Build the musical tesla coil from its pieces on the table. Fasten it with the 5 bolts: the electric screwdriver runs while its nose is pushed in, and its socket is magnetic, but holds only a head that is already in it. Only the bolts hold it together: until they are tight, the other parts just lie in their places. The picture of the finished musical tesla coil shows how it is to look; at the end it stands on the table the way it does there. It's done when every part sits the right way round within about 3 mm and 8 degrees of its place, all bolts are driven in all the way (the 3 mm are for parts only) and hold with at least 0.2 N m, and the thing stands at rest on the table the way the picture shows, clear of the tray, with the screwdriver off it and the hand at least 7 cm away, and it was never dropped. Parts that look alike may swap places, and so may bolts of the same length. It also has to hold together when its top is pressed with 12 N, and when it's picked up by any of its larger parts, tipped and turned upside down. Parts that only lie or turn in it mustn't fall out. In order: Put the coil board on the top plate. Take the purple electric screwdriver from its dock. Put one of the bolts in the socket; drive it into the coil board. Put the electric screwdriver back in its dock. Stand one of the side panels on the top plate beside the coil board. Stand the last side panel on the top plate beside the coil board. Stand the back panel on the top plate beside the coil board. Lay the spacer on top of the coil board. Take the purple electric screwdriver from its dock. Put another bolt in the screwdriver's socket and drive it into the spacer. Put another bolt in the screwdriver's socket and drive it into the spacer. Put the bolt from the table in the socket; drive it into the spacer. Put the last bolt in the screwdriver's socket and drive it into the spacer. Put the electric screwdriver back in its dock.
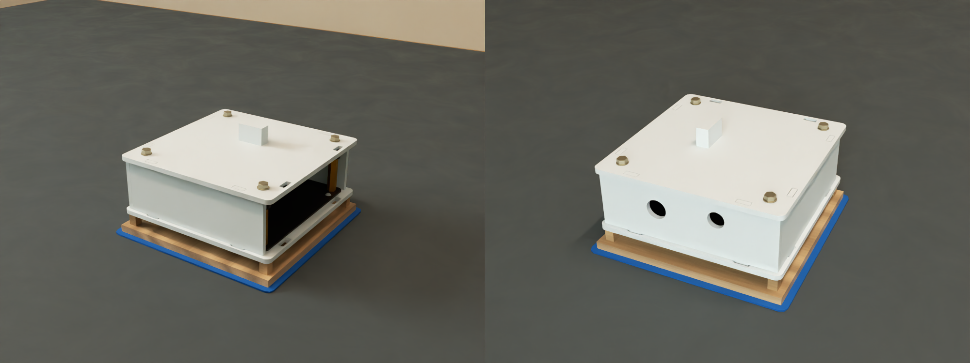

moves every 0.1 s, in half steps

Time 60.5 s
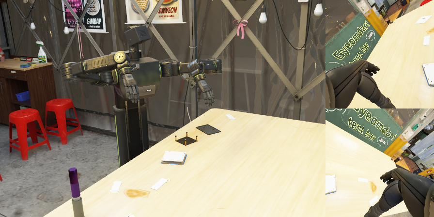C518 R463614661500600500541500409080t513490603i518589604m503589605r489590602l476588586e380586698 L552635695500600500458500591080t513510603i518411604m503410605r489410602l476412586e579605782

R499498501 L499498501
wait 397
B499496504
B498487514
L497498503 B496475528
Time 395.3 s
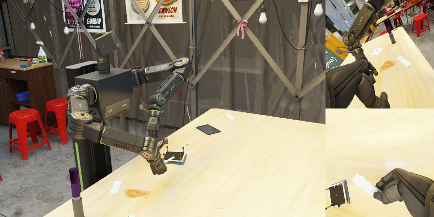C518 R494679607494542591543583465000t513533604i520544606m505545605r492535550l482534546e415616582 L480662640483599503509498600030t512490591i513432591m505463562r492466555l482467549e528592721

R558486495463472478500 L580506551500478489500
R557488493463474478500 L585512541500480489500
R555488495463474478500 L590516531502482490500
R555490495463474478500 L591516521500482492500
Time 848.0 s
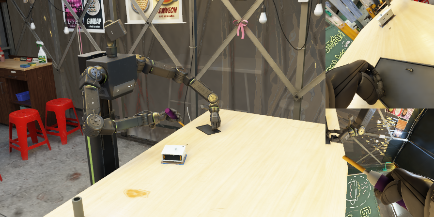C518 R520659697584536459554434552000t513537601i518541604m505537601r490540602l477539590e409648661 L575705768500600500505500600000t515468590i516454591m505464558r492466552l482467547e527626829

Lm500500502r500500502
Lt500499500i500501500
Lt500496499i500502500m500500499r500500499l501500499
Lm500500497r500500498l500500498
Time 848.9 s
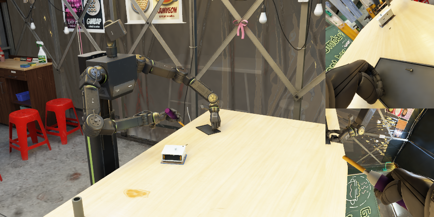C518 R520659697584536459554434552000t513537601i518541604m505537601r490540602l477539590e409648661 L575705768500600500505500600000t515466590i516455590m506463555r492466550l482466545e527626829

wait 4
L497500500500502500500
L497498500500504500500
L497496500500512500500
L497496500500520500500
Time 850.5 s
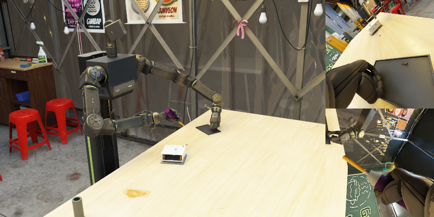C518 R520659697584536459554434552000t513537601i518541604m505537601r490540602l477539590e409648661 L575705768499600500530500595000t515466590i517455591m506463554r492465549l482466544e528628822

hold
hold
Lt500498499
Lt500499500i500501500
Lt500501500i500499500
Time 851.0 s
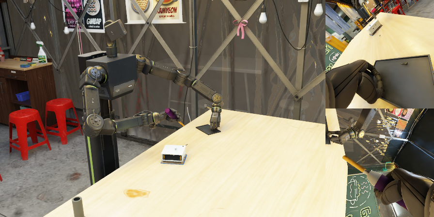C518 R520659697584536459554434552000t513537601i518541604m505537601r490540602l477539590e409648660 L575705767499600500530500595000t515466590i516455591m506463554r492465549l482466544e528628822

hold
Ri497476484 Lt500502500i500498500
Rl499499500 Lt500503500i500497500
Lt500505500i500495500
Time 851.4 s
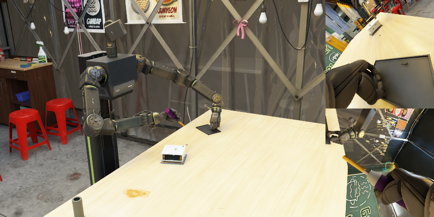C518 R520659697584536459554434552000t513537601i518541604m505537601r490540602l477539590e409648661 L575705768499600500530500595000t515468590i517453591m506463554r492465549l482466544e528628822

L497498500t500507500i499493500m500501504r500501503l500500501
Lm500500505r500501504
Lt500504501i499497501m500500505r500501503l501502503
Li499499501m500500505l501502503
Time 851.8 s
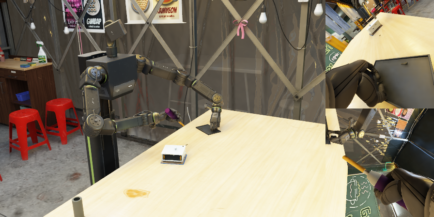C518 R520659697584536459554434552000t513537601i518541604m505537601r490540602l477539590e409648660 L575705767499600500530500595007t515474590i516447591m506463559r492466552l482467546e528628822

Lr500500502
Li499499501r500500503l500501502
Lr500500502
Lt500501500r500500502
Ll500500501
hold
Li499498501l500499501
hold
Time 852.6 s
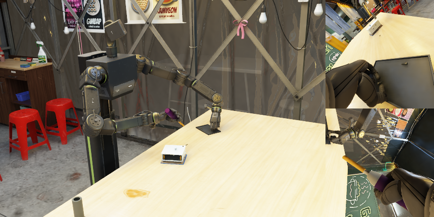C518 R520659697584536459554434552000t513537601i518541604m505537601r490540602l477539590e409648661 L575705768499600500530500595008t515475590i515447591m506463562r492466556l482467550e528628822

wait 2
L497496500
Rl500498499 L497492500i499498501
L494484500504498502500
L492474500507494504500
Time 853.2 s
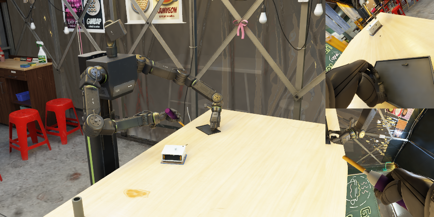C518 R521659697584536459554434552000t513537601i518541604m505537601r490540602l478538590e409648661 L575704767499600501530499595009t515475590i514445592m506463562r492466556l482467550e528627822

L486466500515488510500i500501499
Rl499499500 L479462498521480516500
L473464495526476519500
L469466496529472522500
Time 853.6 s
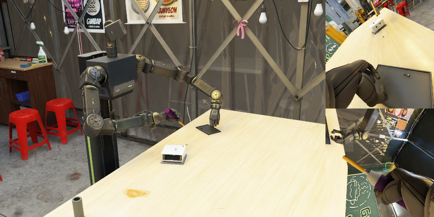C518 R520659697584536459554434552000t513537601i518541604m505537601r490540602l477538590e409648660 L572699767490599512521491597009t515476590i515446591m506463562r492466556l482467550e529623824

L469470496532470522500e513466493
L470474498532468519500
L473478498533466518500
L476480498533466515500
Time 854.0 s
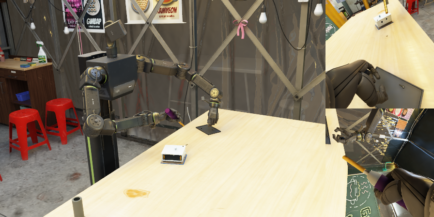C518 R520659697584536459554434552000t513537601i518541604m505537601r490540602l477538590e409648660 L567695768476594526505475597008t515476590i515446591m506463562r492466556l482467550e531618824

L477482499534464512500
L479482501532464511500
L480484499532464508500
L482486501532462505500
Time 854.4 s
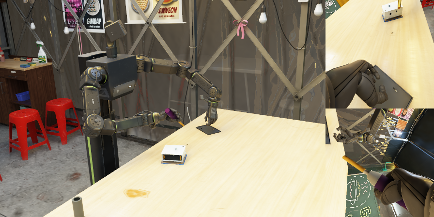C518 R520659697584536459554434552000t513537601i518541604m505537601r490540602l477538590e409648660 L564692768465586536488458590008t515476590i515446591m506463562r492466556l482467550e532614823

L482486501532462502500
L484488501531460501500
L484490501530460500500
L487490501530460497500e506478483
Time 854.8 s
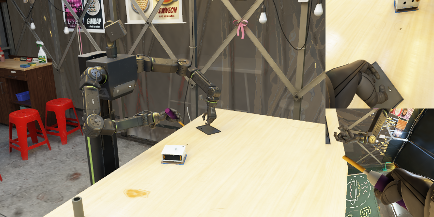C518 R520659697584536459554434552000t513537601i518541604m505537601r490540602l477538590e409648660 L561691768456579542470443577008t515476590i515446591m506463562r492466556l482467550e533612822

L490492501527460494500
L493492501527460491500
L493494501526460490500
L494494500524458488500
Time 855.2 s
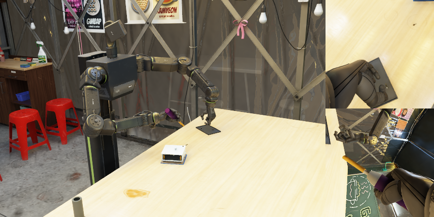C518 R520659697584536459554434552000t513537601i518541604m505537601r490540602l477538590e409648660 L560690768450575543452435559008t515476590i515446591m506463562r492466556l482467550e534608820

L496496501523458487500
L499498501522458485500
L500500503520460484500
L503500503520460481500
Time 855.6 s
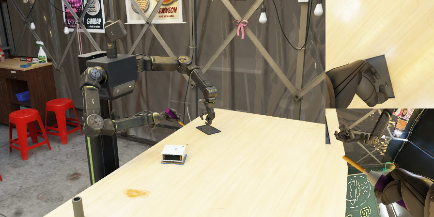C518 R520659697584536459554434552000t513537601i518541604m505537601r490540602l477538590e409648660 L560689768446575539436434538008t515476590i515446591m506463562r492466556l482467550e534606818

L504500502519460479500
L504500502516460476500e503486483
L507500502515458475500
L508500503512460475500
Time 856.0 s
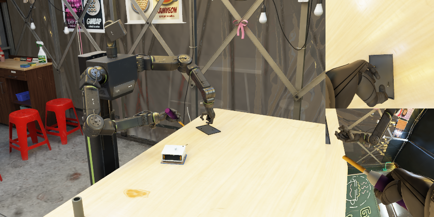C518 R520659697584536459554434552000t513537601i518541604m505537601r490540602l477538590e409648660 L561690769448578534421440516008t515476590i515446591m506463562r492466556l482467550e534604817

L508500503511460473500
L510500502509460472500
L513500502508460471500
L513502502505460470500
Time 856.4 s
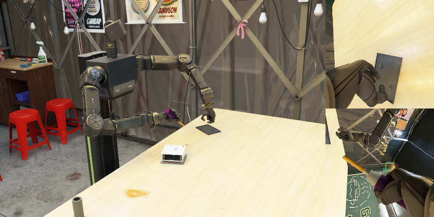C518 R520659697584536459554434552000t513537601i518541604m505537601r490540602l477538590e409648660 L564690769453584527412452495008t515476590i515446591m506463562r492466556l482467550e535603815

L514502503504462469500
L514502503501462466500
L516500502501462466500
L516500502498464466500e502496490
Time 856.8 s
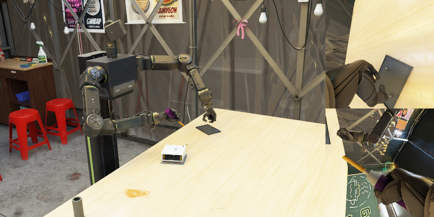C518 R520659697584536459554434552000t513537601i518541604m505537601r490540602l477538590e409648660 L567691769464591519408469475008t515476590i515446591m506463562r492466556l482467550e535603815

L516502502495464466500
L516504502494466464500
L516504502491466464500
L516508502491466464500
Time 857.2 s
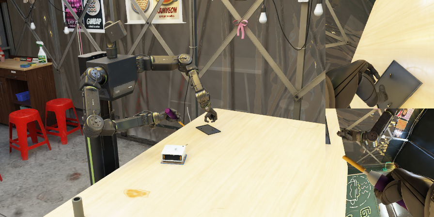C518 R520659697584536459554434552000t513537601i518541604m505537601r490540602l477538590e409648660 L570692769479597510410485459008t515476590i515446591m506463562r492466556l482467550e535603814

L516510502490468466500
L516512499490470466500
L513512499490474471500
L510510499492480477500
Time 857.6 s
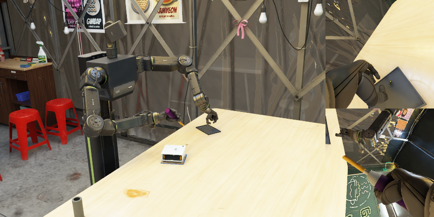C518 R520659697584536459554434552000t513537601i518541604m505537601r490540602l477538590e409648660 L573694768495600502417497445008t515476590i515446591m506463562r492466556l482467550e535606813

L507506499493488484500
L503502500
hold
hold
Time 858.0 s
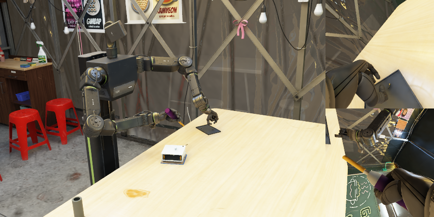C518 R520659697584536459554434552000t513537601i518541604m505537601r490540602l477538590e409648660 L574695768500600500419500442008t515476590i515446591m506463562r492466556l482467550e535607813

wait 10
L499502501t500499500i500501500
L499508501t500496499i500504499m500500498r500500498l500500499
L500518500t500499500i500501500m499500500r499500500l500500501
L500530500
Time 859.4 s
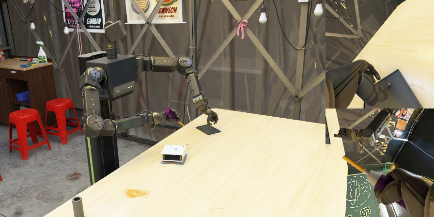C518 R520659697584536459554434552000t513537601i518541604m505537601r490540602l477538590e409648660 L574696768500600500419500442005t515473590i515448591m505463561r492466555l482467549e535608812

L500536500m500500501r500500501l500500501
L497538500t500501500m500500501
Rl499499500 L497532500t500501500i500499500
L497524500
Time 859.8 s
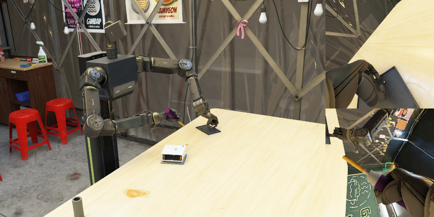C518 R520659697584536459554434552000t513537601i518541604m505537601r490540602l477539590e409648660 L575702768500600500419500442007t515475590i515447591m505463562r492466556l482467550e534611810

L499514501
hold
hold
hold
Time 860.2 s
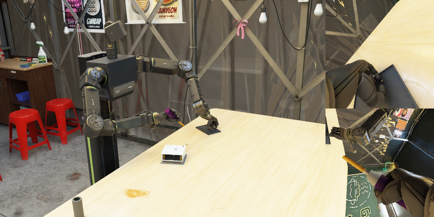C518 R520659697584536459554434552000t513537601i518541604m505537601r490540602l477539590e409648660 L575704768500600500419500442008t514475590i515446591m505463562r492466556l482467550e534613810

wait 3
L497500500
L497500500501498499500
L497504500
Rl500498499 L497504500
L497506500
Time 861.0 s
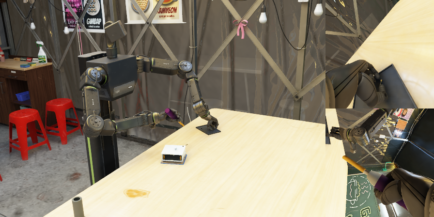C518 R520659697584536459554434552000t513537601i518541604m505537601r490540602l477539590e409648660 L575705768500600500419501441008t514475590i515446591m505463562r492466556l482467550e534613809

L497506500
Rl499499500 L499498501
hold
Li500501501
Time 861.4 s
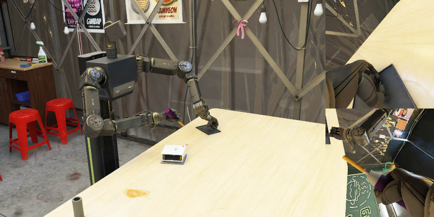C518 R520659697584536459554434552000t513537601i518541604m505537601r490540602l477539590e409648660 L575705768501600501419501441008t514475590i515446591m505463562r492466556l482467550e534614809

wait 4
L497500500
Lt500498500i500502500
Lt500498499i500503498m500500499r500500499l500500499
Lt501496499i501505498m500500497r500500497l501500498
L499502501t500497499
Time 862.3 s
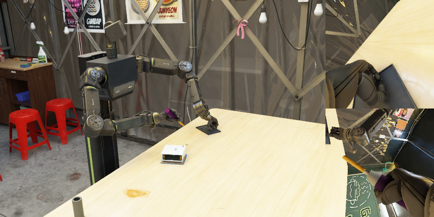C518 R520659697584536459554434552000t513537601i518541604m505537601r490540602l477539590e409648660 L575705768501600501419501441005t515473590i515448591m505464561r492466555l482467550e534614809

Lm500500497l501500498
Lt500498500i500502500m500500497r500500498l500500498
Lt500502501i499497502m500500502r500500502l500500501
Lt500502501i499496502m500499503r500500502
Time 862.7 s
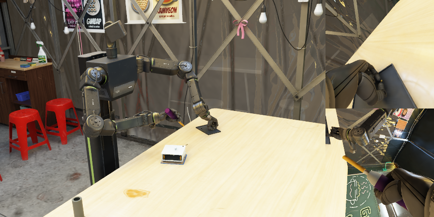C518 R520659697584536459554434552000t513537601i518541604m505537601r490540602l477539590e409648660 L575705768501600501419501441001t515471590i516452590m505464558r492466552l482467548e534614809

Li499495502l500500502
Li499495502m500500502r500500502l500500501
hold
Lt500499500i500498501
Lt500496499i500502499r500500499
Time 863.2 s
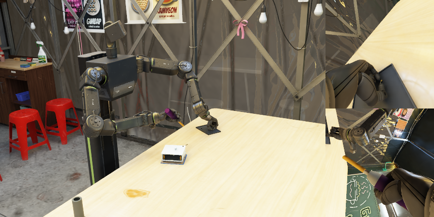C518 R520659697584536459554434552000t513537601i518541604m505537601r490540602l477539590e409648660 L574705768501600501419501441003t515472590i515449591m505464562r492466556l482467550e534614809

Lt500495498i500504498m500500497r500500497l500500498
hold
Lr500500497
Lt500502502i500498502m500500502r500500502l500500502
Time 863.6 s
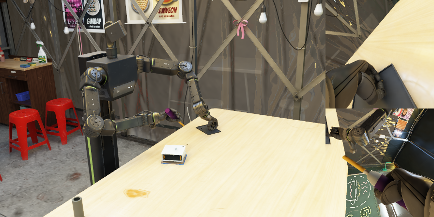C518 R520659697584536459554434552000t513537601i518541604m505537601r490540602l477539590e409648660 L575705768501600501419501441000t515468588i516453589m505464559r492466553l482467548e534614809

Lt500503502i499497503m500500502r500500502l500500502
Li499496503
Lm500500502r500500501
L499500501t500499500i500499501
Lt500497499i500502499m500499500
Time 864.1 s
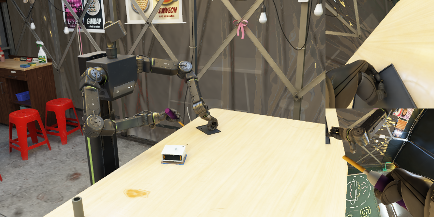C518 R520659697584536459554434552000t513537601i518541604m505537601r490540602l477539590e409648660 L575705768501600501419501441000t515470590i515451591m505464562r492467555l482467550e534614809

Lt501495498i501504498m500500497r500500498l500500498
L499502501t500496498l501500498
Lt500501501i500499501m500500501r500500501l500500501
L497498500i499497502m500500502r500500502
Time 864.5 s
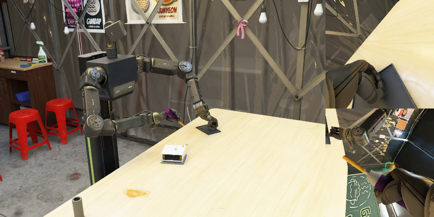C518 R520659697584536459554434552000t513537601i518541604m505537601r490540602l477539590e409648660 L575705768501600501419501441000t515467589i516454590m505464560r492467554l482467549e534614809

Lt499503502i499497503l500500501
L499498501m500500501
Lt499502501i499497502
Lt500502501
Lt500499500i500501501
Lt500495500i500504500
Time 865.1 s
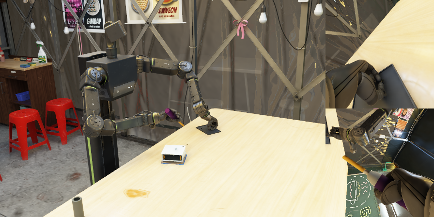C518 R520659697584536459554434552000t513537601i518541604m505537601r490540602l477539590e409648660 L575705768501600500419501441000t514470591i515452591m505464562r492467556l482467550e534614809

hold
Lt500495500i500504500
L497502500t500500499i500501499
Lt501498498i501503498m500500499r500499498l500500499
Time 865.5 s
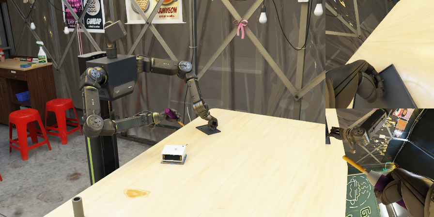C518 R520659697584536459554434552000t513537601i518541604m505537601r490540602l477539590e409648660 L575705768501600500419501441000t514466591i516455592m505464562r492467556l482467550e534614809

Lt501497497i501504497m500500497r500500497l500500498
Li501504498
Li500503499m500500497r500500498l501500498
Lm500500497r500500498l501500498
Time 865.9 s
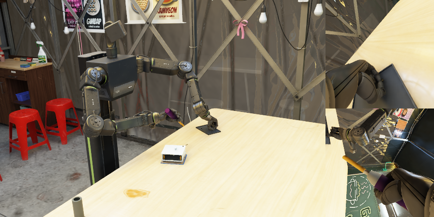C518 R520659697584536459554434552000t513537601i518541604m505537601r490540602l477539590e409648660 L575705768501600500419501441000t515467590i516455591m505464559r492466553l482467548e534614809

Lr500500498
Lm500500497r500500498l500500498e494528517
L497498500r499500498
L497494503l500499499
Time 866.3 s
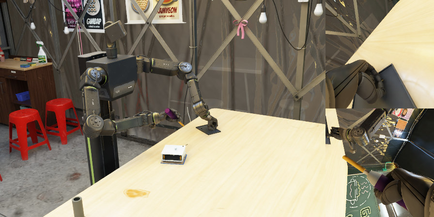C518 R520659697584536459554434552000t513537601i518541604m505537601r490540602l477539590e409648660 L575705768500600500419501441000t515467590i516455591m506464555r492466550l483467545e534616811

L497486503m500499499r500499498l500499499
L499476501m500499499r500499499
L499470501l500499499
L499470501t500497499r500499499
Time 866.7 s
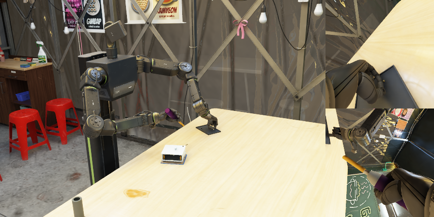C518 R520659697584536459554434552000t513537601i518541604m505537601r490540602l477539590e409648660 L575703768501600500419501441000t515466590i516455591m506463554r492466549l482466544e534616813

L497478500
hold
Li501504498
hold
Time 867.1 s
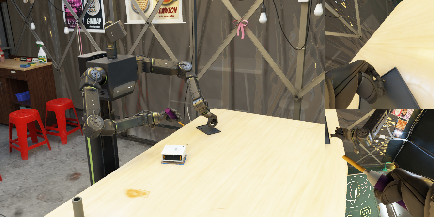C518 R520659697584536459554434552000t513537601i518541604m505537601r490540602l477539590e409648660 L575700768501600500419501441000t515466590i516455591m506463554r492465548l482466544e534614814

hold
L499498501
hold
hold
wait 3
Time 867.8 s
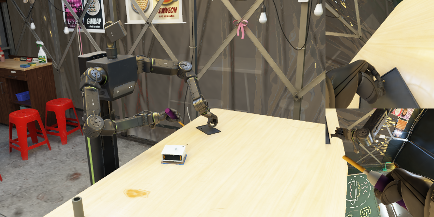C518 R520659697584536459554434552000t513537601i518541604m505537601r490540602l477539590e409648660 L575700768500600501419501441000t515466590i516456591m506463554r492465548l482466544e534614814

hold
L493498498497502500500
Rl500498499 L489496494494506500500
L481494485487514498500
L472490479480524499500
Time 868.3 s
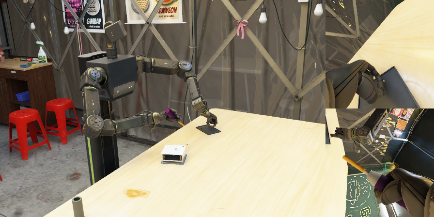C518 R520659697584536459554434552000t513537601i518541604m505537601r490540602l478538590e409648660 L573700766501600497417499445000t515466590i516456591m506463554r492465548l482466544e534614815

L465490475475530499500
Rl499499500 L461488470472534499500
L457488469469534499500e493490545
L454488469467536500500
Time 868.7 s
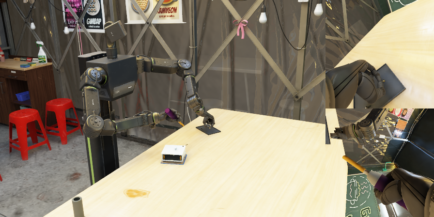C518 R520659697584536459554434552000t513537601i518541604m505537601r490540602l478538590e409648660 L567698761499598482408492461000t515466590i516456591m506463554r492465548l482466544e533613822

L453490467467536500500
L454490466467536500500
L454490466467536500500
L453490464467536500500
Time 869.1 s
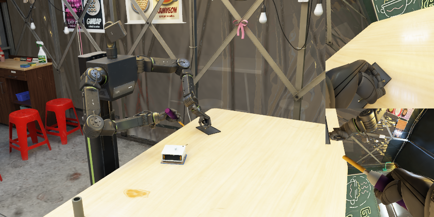C518 R520659697584536459554434552000t513537601i518541604m505537601r490540602l478538590e409649660 L560697755494594466402487482000t514466590i516456591m506463554r492465548l482466544e531613829

L453490464467538500500
L454490466467536500500
L454490466467536500500t501497499e488508525
L456490465466536499500
